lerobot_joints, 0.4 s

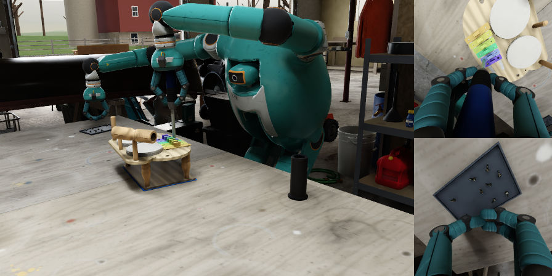R joints 55 80 -34 70 -96 85 -158, 503 -552 38, 0 0 -100, 94 -35 0, 0, tips 0 -5 128, 12 4 129, -12 4 130. L joints 110 50 -68 86 -82 100 15, 534 111 208, -5 2 -100, 69 -72 -5, 17, tips 0 18 145, 12 -18 146, -12 -16 147. Torso joints 416. Base. Camera 1105 1008 383, -59 -76 -26, -79 62 -3
{"right_j1.pos": 55.3, "right_j2.pos": 80.0, "right_j3.pos": -34.0, "right_j4.pos": 69.9, "right_j5.pos": -96.0, "right_j6.pos": 84.8, "right_j7.pos": -158.2, "right_grip.pos": 0, "right_thumb_x.pos": 0.0, "right_thumb_y.pos": -5.2, "right_thumb_z.pos": 128.1, "right_index_x.pos": 11.5, "right_index_y.pos": 3.6, "right_index_z.pos": 129.4, "right_middle_x.pos": -11.5, "right_middle_y.pos": 4.4, "right_middle_z.pos": 129.7, "left_j1.pos": 110.3, "left_j2.pos": 50.4, "left_j3.pos": -68.2, "left_j4.pos": 85.9, "left_j5.pos": -82.0, "left_j6.pos": 99.8, "left_j7.pos": 14.7, "left_grip.pos": 14, "left_thumb_x.pos": 0.0, "left_thumb_y.pos": 17.5, "left_thumb_z.pos": 144.7, "left_index_x.pos": 11.5, "left_index_y.pos": -17.6, "left_index_z.pos": 145.8, "left_middle_x.pos": -11.5, "left_middle_y.pos": -15.7, "left_middle_z.pos": 146.9, "t1.pos": 416.1, "forward.pos": 0.0, "left.pos": 0.0, "turn_left.pos": 0.0}

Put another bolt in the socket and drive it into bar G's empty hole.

{"right_j1.pos": 55.3, "right_j2.pos": 80.0, "right_j3.pos": -34.0, "right_j4.pos": 69.9, "right_j5.pos": -95.9, "right_j6.pos": 84.8, "right_j7.pos": -158.2, "right_grip.pos": 0, "right_thumb_x.pos": 0.0, "right_thumb_y.pos": -4.5, "right_thumb_z.pos": 127.6, "right_index_x.pos": 11.5, "right_index_y.pos": 3.5, "right_index_z.pos": 129.0, "right_middle_x.pos": -11.5, "right_middle_y.pos": 4.3, "right_middle_z.pos": 128.6, "left_j1.pos": 110.0, "left_j2.pos": 50.7, "left_j3.pos": -68.1, "left_j4.pos": 86.9, "left_j5.pos": -82.0, "left_j6.pos": 99.5, "left_j7.pos": 15.3, "left_grip.pos": 2, "left_thumb_x.pos": 0.0, "left_thumb_y.pos": -7.4, "left_thumb_z.pos": 131.8, "left_index_x.pos": 11.5, "left_index_y.pos": 8.4, "left_index_z.pos": 133.7, "left_middle_x.pos": -11.5, "left_middle_y.pos": 2.2, "left_middle_z.pos": 139.5, "t1.pos": 416.2, "forward.pos": 0.0, "left.pos": 0.2, "turn_left.pos": 0.0}
